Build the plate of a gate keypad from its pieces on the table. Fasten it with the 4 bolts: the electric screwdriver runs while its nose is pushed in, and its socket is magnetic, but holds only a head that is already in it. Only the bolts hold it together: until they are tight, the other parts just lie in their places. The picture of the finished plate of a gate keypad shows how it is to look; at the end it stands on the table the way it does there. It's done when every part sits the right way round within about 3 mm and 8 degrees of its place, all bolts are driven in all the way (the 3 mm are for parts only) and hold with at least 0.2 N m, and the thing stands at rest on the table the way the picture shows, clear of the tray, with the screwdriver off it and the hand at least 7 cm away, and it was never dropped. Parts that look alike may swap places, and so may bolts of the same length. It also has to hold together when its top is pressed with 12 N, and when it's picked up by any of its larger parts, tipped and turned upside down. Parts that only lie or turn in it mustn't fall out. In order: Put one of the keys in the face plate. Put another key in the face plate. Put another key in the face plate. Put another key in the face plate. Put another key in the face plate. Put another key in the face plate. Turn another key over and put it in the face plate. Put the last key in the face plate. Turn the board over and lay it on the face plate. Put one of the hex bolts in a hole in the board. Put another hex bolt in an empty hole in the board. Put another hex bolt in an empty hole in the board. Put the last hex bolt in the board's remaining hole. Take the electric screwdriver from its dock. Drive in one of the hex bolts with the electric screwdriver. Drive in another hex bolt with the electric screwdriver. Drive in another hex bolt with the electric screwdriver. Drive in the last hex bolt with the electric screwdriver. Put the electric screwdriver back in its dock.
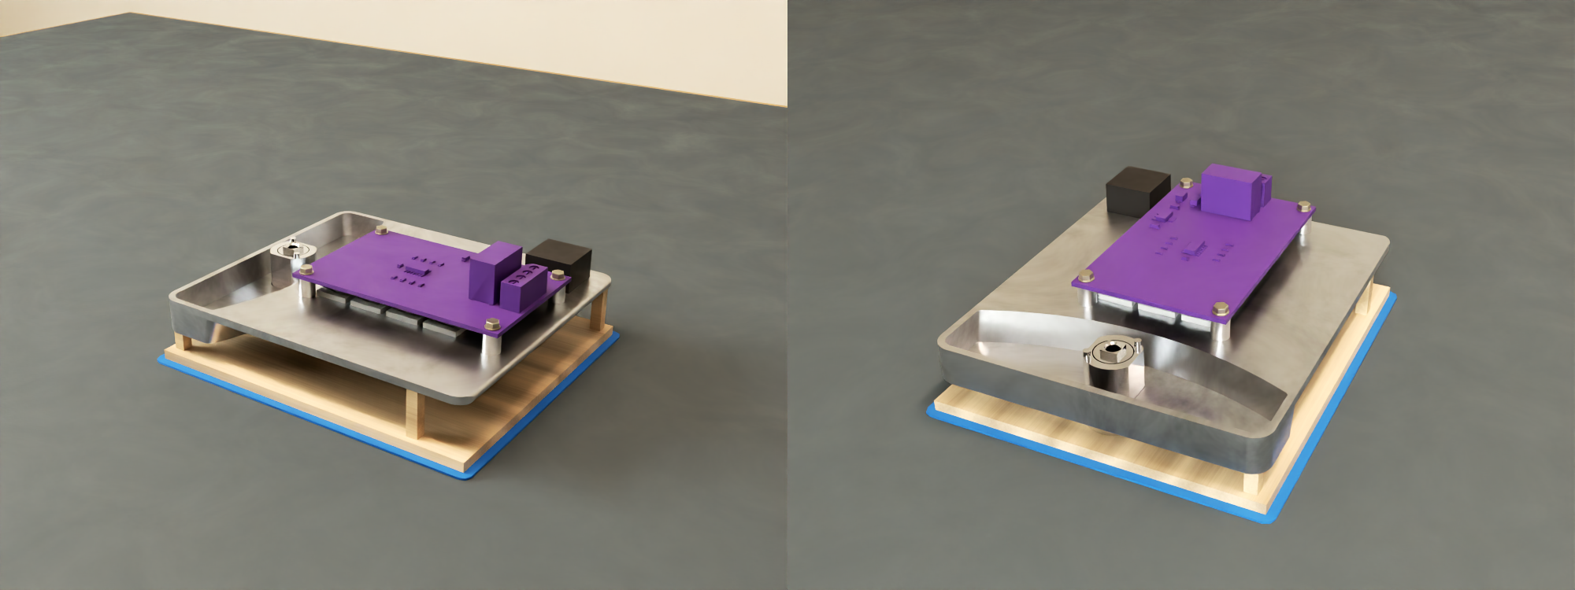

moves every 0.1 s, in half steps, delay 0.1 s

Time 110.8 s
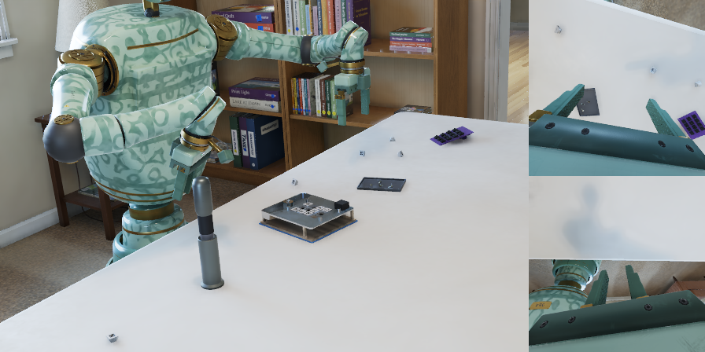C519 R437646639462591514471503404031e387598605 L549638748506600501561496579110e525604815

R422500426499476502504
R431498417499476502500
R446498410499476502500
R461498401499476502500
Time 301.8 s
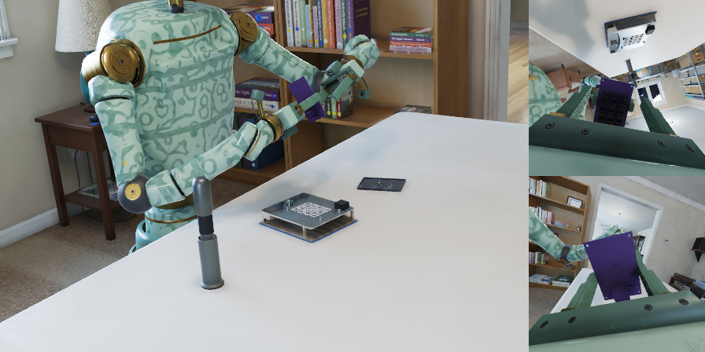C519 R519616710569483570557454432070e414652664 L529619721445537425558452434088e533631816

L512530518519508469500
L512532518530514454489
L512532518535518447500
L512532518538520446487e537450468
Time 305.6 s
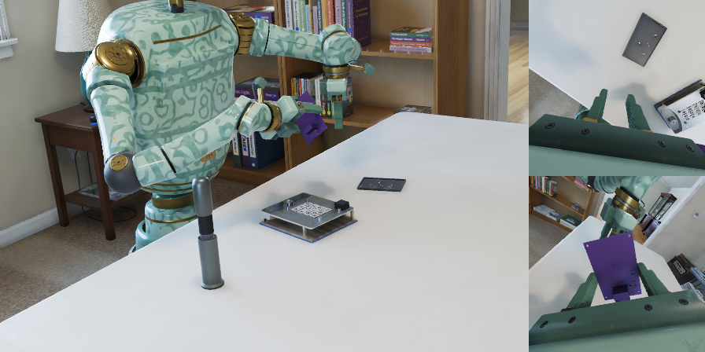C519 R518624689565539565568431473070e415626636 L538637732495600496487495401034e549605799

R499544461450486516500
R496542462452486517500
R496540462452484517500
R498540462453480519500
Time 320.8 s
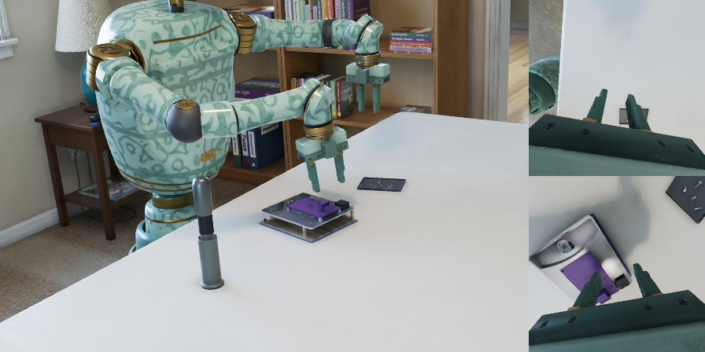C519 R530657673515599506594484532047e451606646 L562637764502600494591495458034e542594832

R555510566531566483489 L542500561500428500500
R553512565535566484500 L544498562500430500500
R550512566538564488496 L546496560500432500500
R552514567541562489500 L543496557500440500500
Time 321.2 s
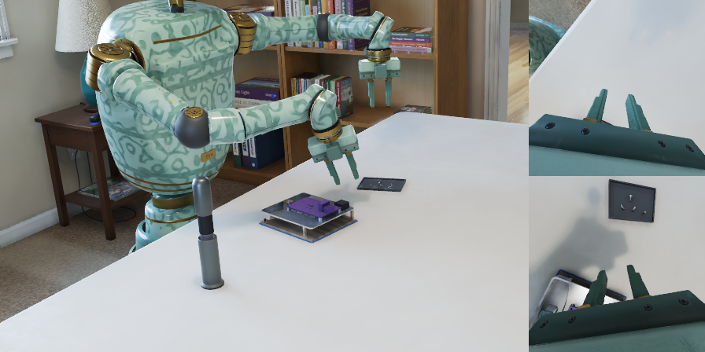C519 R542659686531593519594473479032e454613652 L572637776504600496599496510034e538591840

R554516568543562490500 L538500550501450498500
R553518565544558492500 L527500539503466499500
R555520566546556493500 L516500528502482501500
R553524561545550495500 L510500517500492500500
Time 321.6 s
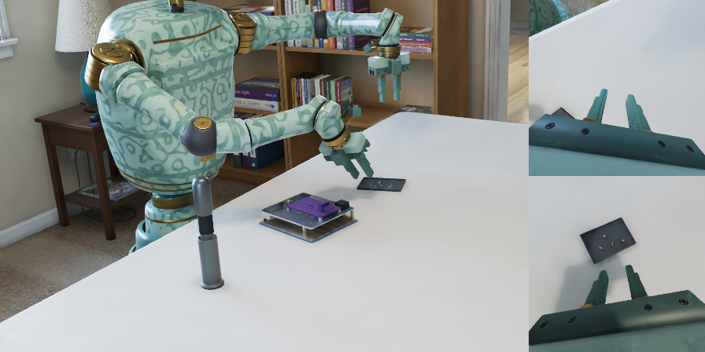C519 R554663699546583531573484434032e457621661 L579637784505600498593496537034e536590842

R544526555540540497500 L507500509
R531526541527526498500
R519522523514514497500
R511516511507508499500
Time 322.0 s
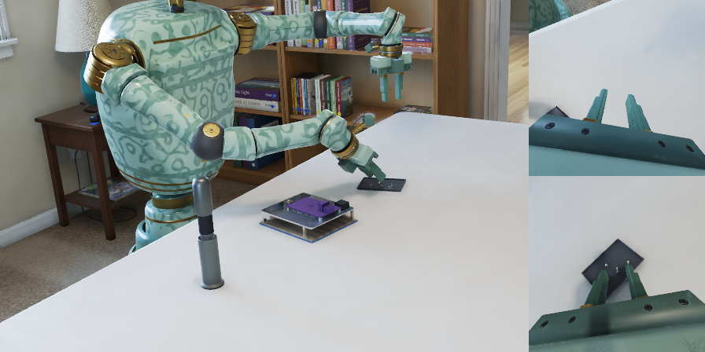C519 R561669708555575537557500418032e459626670 L580637785506600498592496538034e536590843

R504508506
R501504503
hold
hold
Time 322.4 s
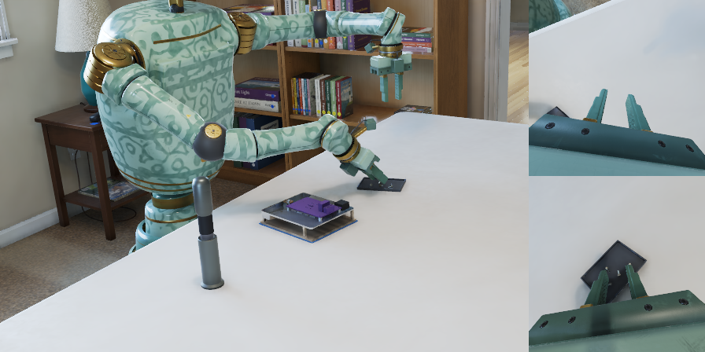C519 R562670708555575537556500417032e459626671 L580637785506600498593496538034e536590843

hold
hold
hold
hold
hold
L499498502
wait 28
R500498500502502501481
R502500501502504501500
R504502502501506498500
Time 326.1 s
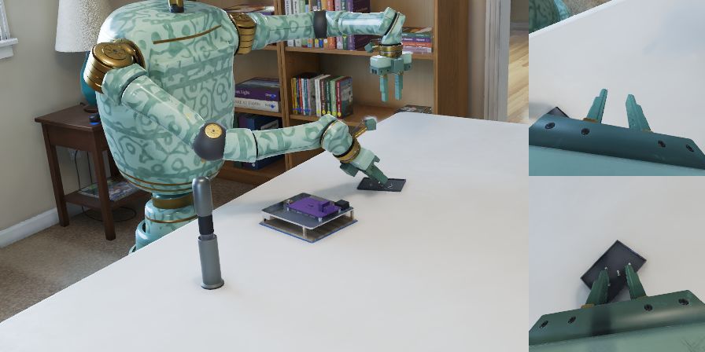C519 R562670708555575537555501416013e459626672 L580637786506600498593496538034e536590843

R504506502501508498500
R504506502500510500500
R504504502500510500500
R504504502500510500500
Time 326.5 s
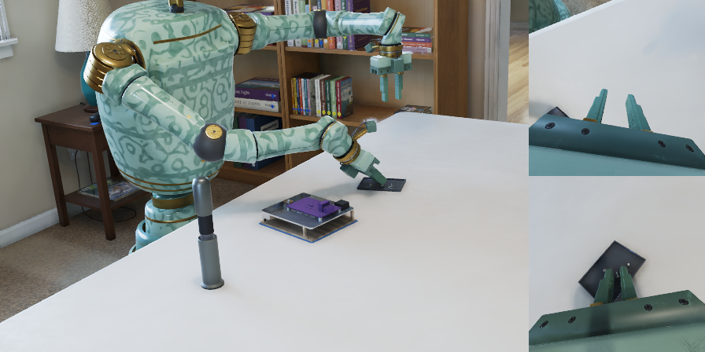C519 R563672708558574533549501413013e459627673 L580637786506600498593496538034e536590843

R502506501
R500506500
R498506499500502500500
R498506499
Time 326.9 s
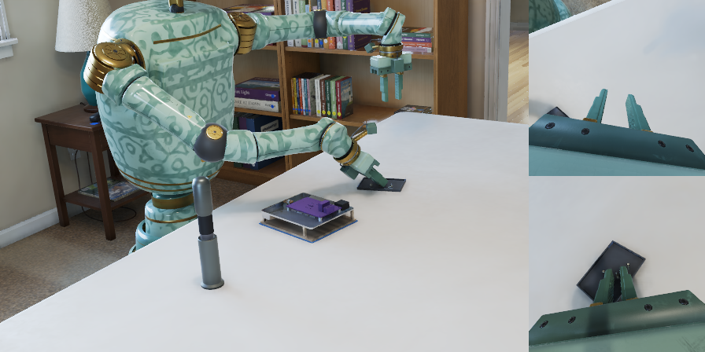C519 R563673708559574532546501411013e459628674 L580637786506600498593496538034e536590843

R498506499
R500506500
R500498500
hold
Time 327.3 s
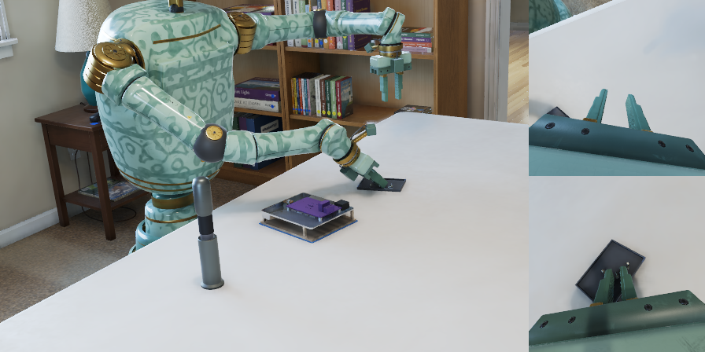C519 R563673708559574531546501411013e459628674 L580637786506600498593496538034e536590843

hold
hold
hold
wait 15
R497500501500500500496
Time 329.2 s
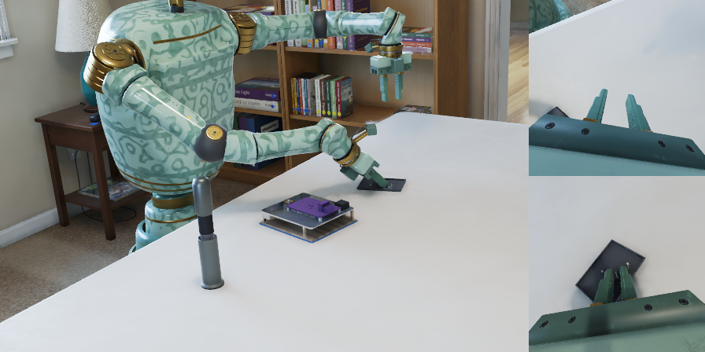C519 R563673708559574531546501411013e459628674 L580637786506600498593496538034e536590843

hold
R498500499500500500497
R500498500500500500497
hold
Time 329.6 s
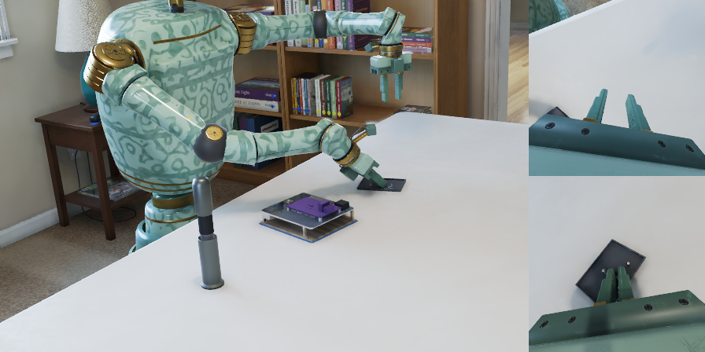C519 R563673708559574531546501411006e459628674 L580637786506600498593496538034e536590843

hold
hold
hold
hold
hold
hold
R498500499
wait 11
R497494497
R490482487503502503500
R483472473510508508500
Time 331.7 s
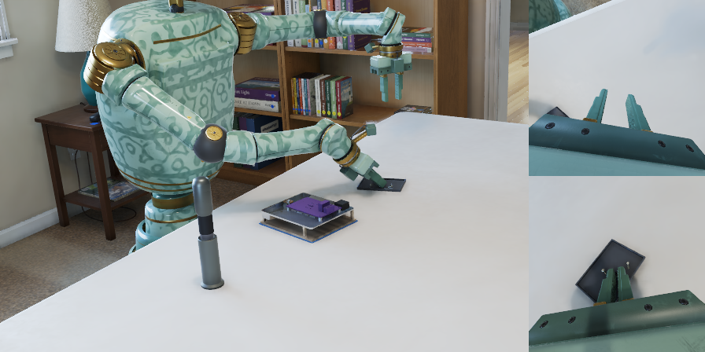C519 R562673708559574531546502411006e458628672 L580637786506600498593496538034e536590843

R471468455523520518500
R460470440533530529500
R457474432537536535500
R457478432538540538500
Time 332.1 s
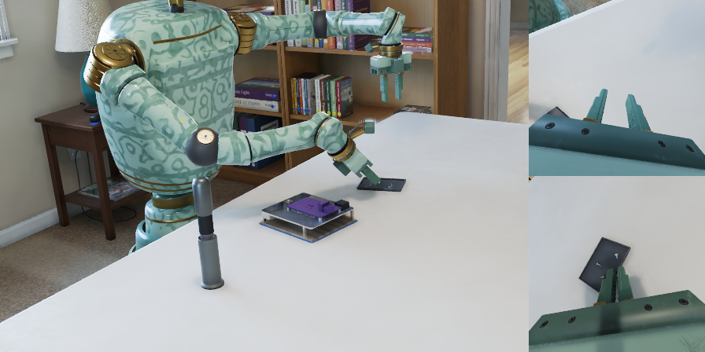C519 R555667697553577536528524407006e453627662 L580637786506600498593496538034e536590843

R455482431540542540500
R455484431538542544500
R455486431535544545500
R457486432533546546500
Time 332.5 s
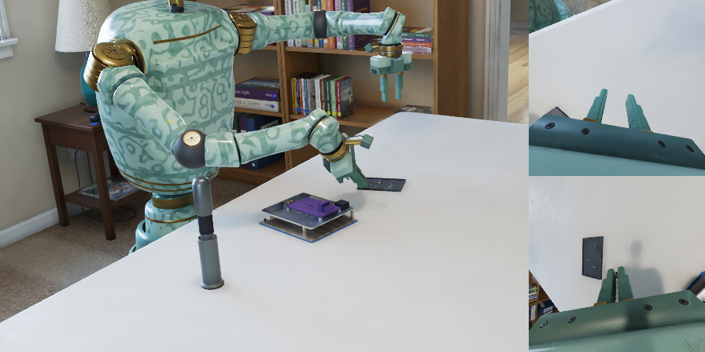C519 R545664682541580544487552416006e449623654 L580637786506600498593496538034e536590843

R458486435532546548500
R458484435529546549500
R457484432527548550500
R457484432523548549500
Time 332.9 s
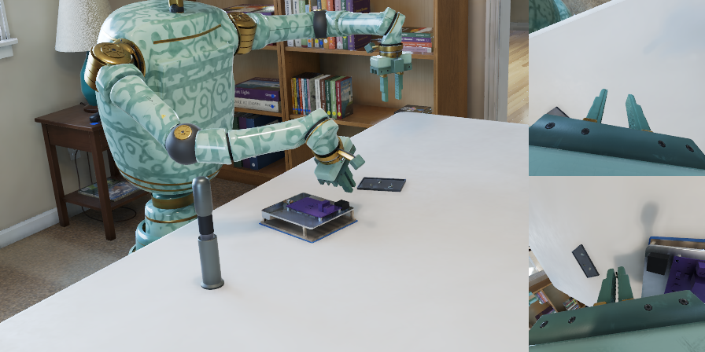C519 R536661668529582550442557441006e447617647 L580637786506600498593496538034e536590843

R457486432520546550500
R455488431519546549500
R455490431515544547500
R454496433513542547500
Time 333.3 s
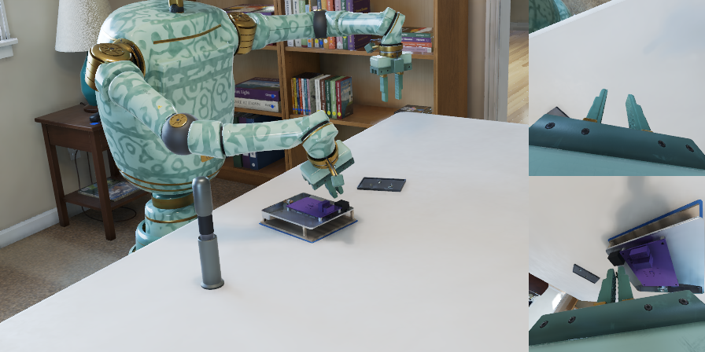C519 R526658654518582554410536475006e447610644 L580637786506600498593496538034e536590843

R460506440509536541500
R467516454507528531500
R480518474503516519500
R490516487
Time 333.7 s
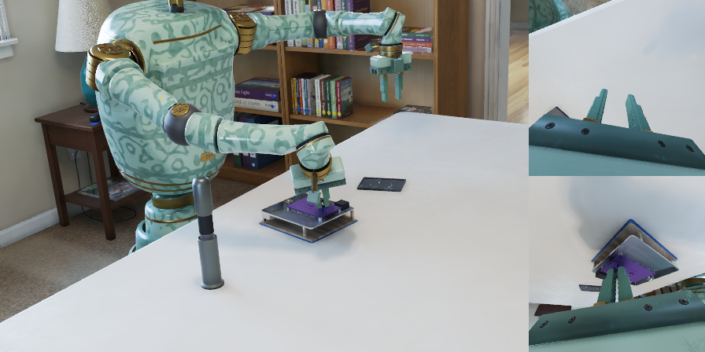C519 R518660643510582557401511500006e450607645 L580637786506600498593496538034e536590843

R496510494
R499506497499500502500
hold
R500500500
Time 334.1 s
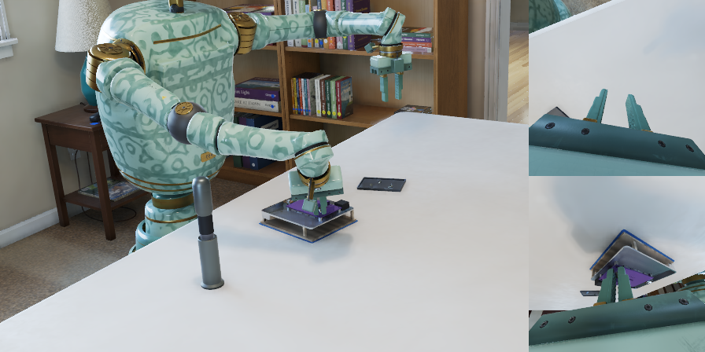C519 R517662641508582557400509502006e451606646 L580637785506600498593496538034e536590843

hold
hold
hold
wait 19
R498498499500502500500
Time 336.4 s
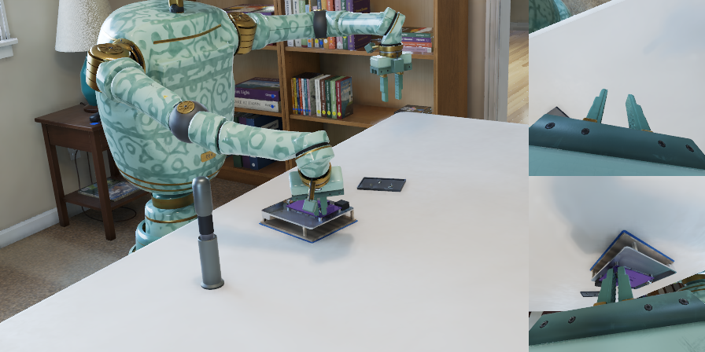C519 R517662641508582557400509501006e451606646 L580637786506600498593496538034e536590843

R498502499499508502500
R498506499500512506500
R498506499499514508500
R498504499499514508500
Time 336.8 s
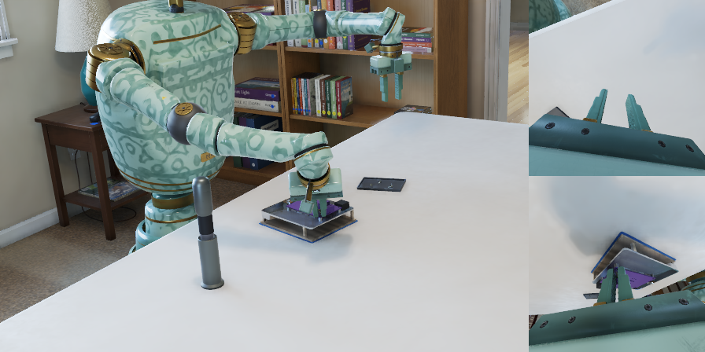C519 R517663641509583556401505509006e450607645 L580637786506600498593496538034e536590843

R498504499500510506500
hold
R499502502
R499504502
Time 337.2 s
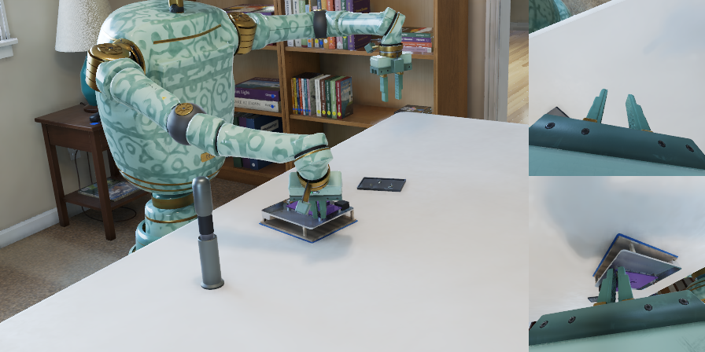C519 R517664641509583555401502513006e450607645 L580637786506600498593496538034e536590843

hold
R500498500
hold
hold
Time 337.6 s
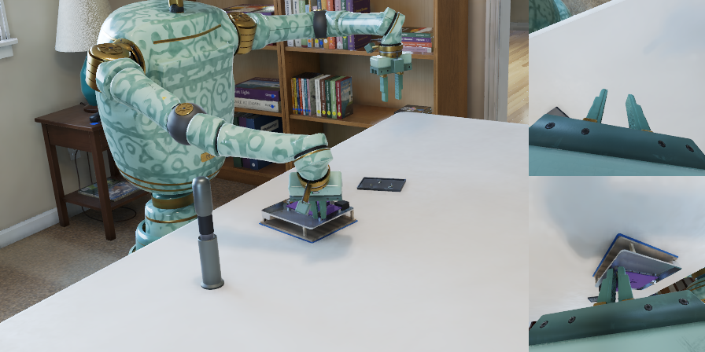C519 R517664641509583555401502513006e450607645 L580637786506600498593496538034e536590843

hold
hold
hold
R497500501
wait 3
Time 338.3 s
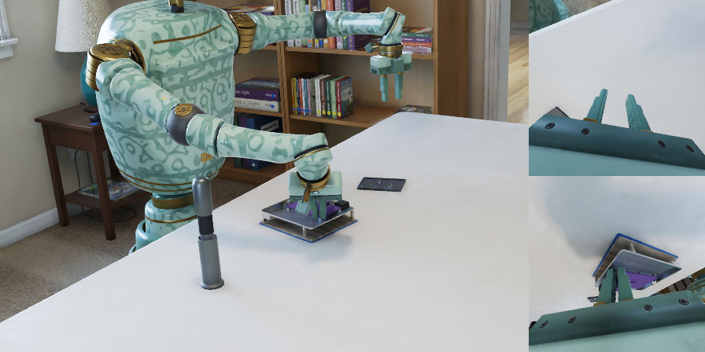C519 R516664641509583555401502513006e450607645 L580637786506600498593496538034e536590843

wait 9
R500500500
hold
hold
hold
hold
hold
hold
R500502500
hold
R500500500
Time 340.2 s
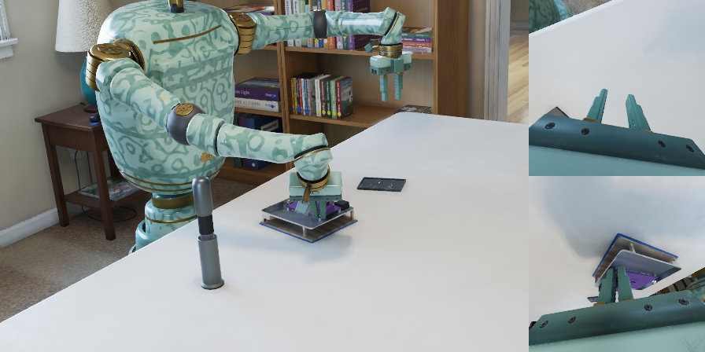C519 R516664641509583555401502513006e450607646 L580637786506600498593496538034e536590843

hold
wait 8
Re504518512
hold
hold
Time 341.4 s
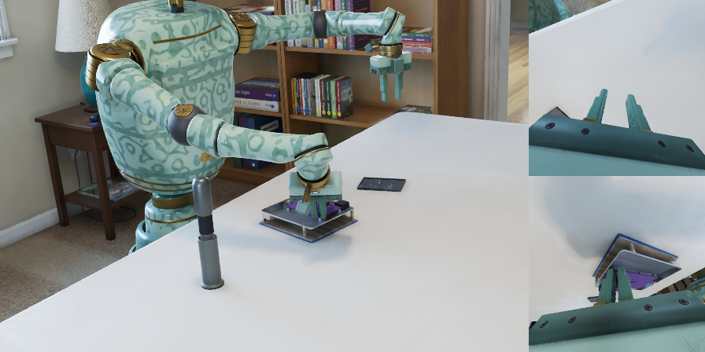C519 R517664641510583555401502513006e451610647 L580637786506600498593496538034e536590843

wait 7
R499502502
R499500502
hold
hold
R499500502
R497500501
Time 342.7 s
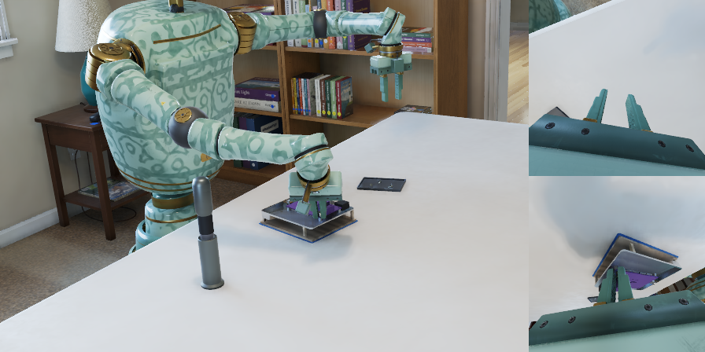C519 R517664641509583555401502513006e451610647 L580637786506600498593496538034e536590843

hold
hold
R501500498
hold
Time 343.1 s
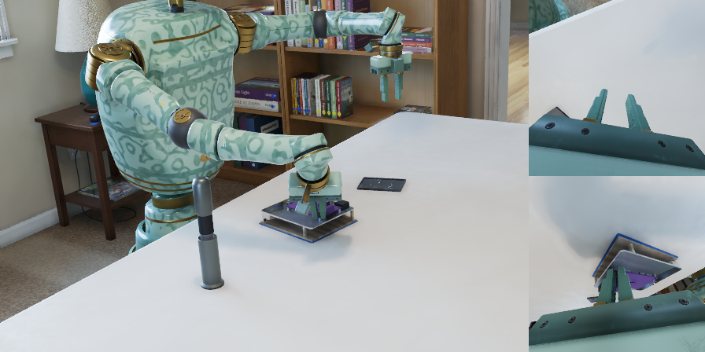C519 R516664641509583555401502513006e451610647 L580637786506600498593496538034e536590843

R501500498
hold
R503500499
R502502501
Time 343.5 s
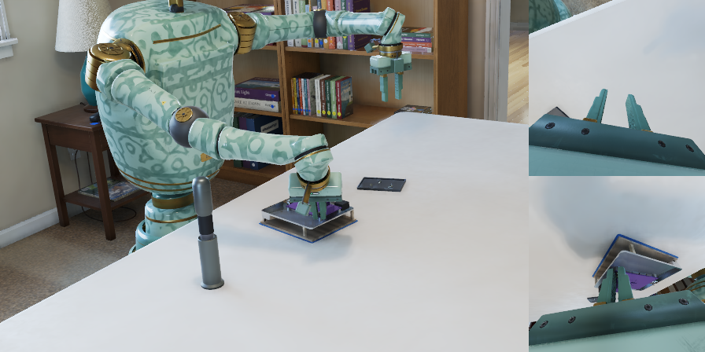C519 R517664641509583555401502513006e451609648 L580637786506600498593496538034e536590843

hold
hold
R499498502
R499500502
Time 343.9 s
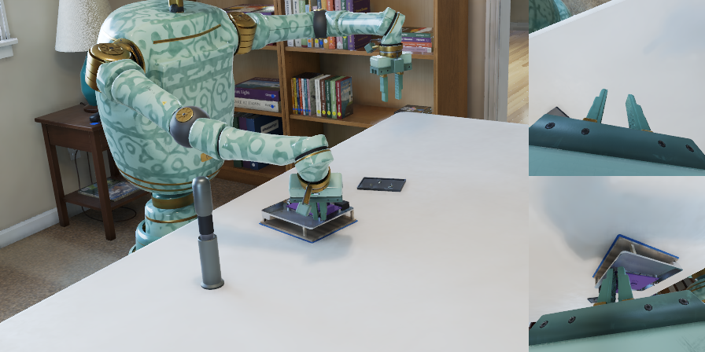C519 R517665641509583555401502513006e451610647 L580637786506600498593496538034e536590843

R497500501
R497500501
R497502501
R498502499
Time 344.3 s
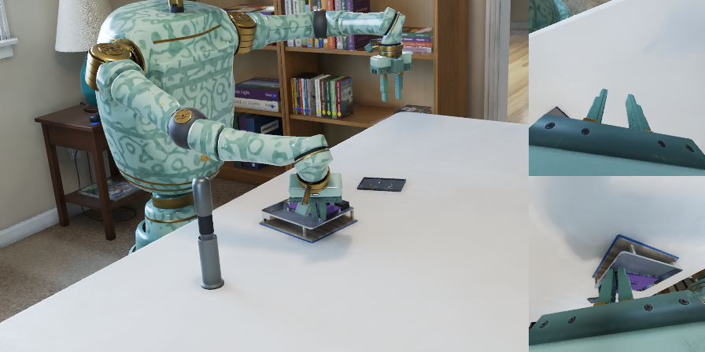C519 R516665641509583555401502513006e450610647 L580637786506600498593496538034e536590843

hold
R500502500
hold
hold
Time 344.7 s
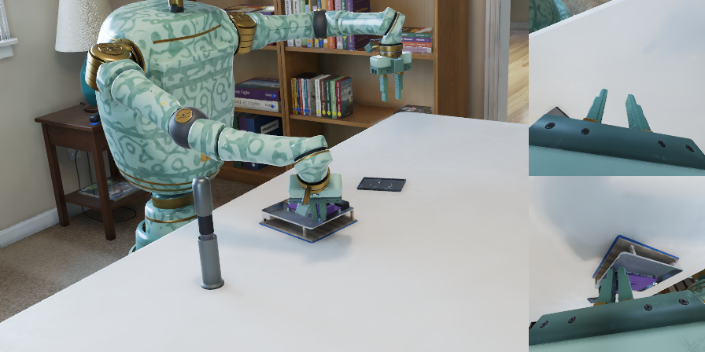C519 R516665641509583555401503513006e451610647 L580637786506600498593496538034e536590843

hold
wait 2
Re506518516
hold
hold
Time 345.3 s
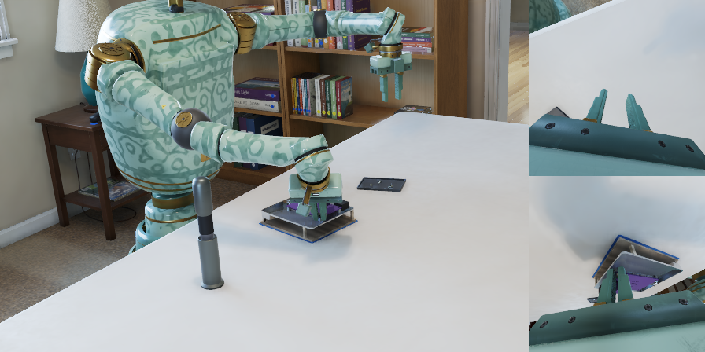C519 R517665641509583555401502513006e452612649 L580637786506600498593496538034e536590843

hold
hold
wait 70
R500500500500500500504 L500494496500502500500
R500498500 L497482481500506500500
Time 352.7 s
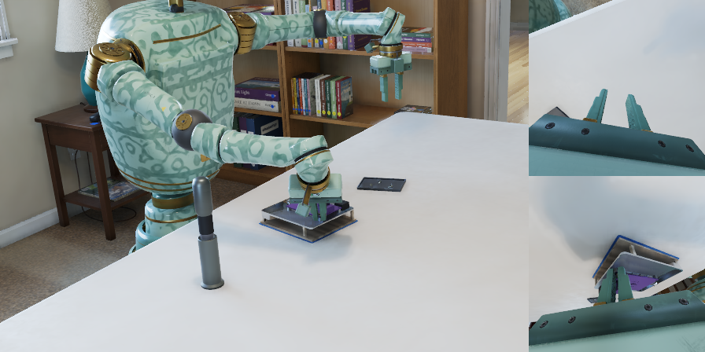C519 R517665641509583555401502513010e452612649 L580636785506600498593496537034e536590843

R500494500 L495480461500514500500
R498490499 L491494433500528500500
R500486500 L489512413499540502500
R500482500 L485526405499548502500
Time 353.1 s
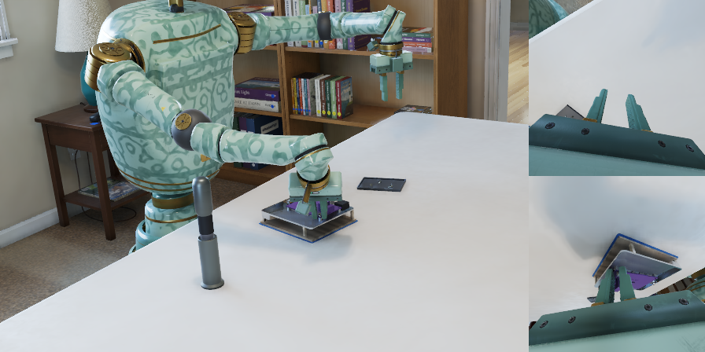C519 R517663641509583555401502513010e452612649 L578635772504600496598496519034e541592834

R496476498498500499504 L483534406497552501500
R484468496496498498500 L484538409497554501500
R465460490494494498500 L486538410497556501500
R438458476486488496497 L485538411498556499500
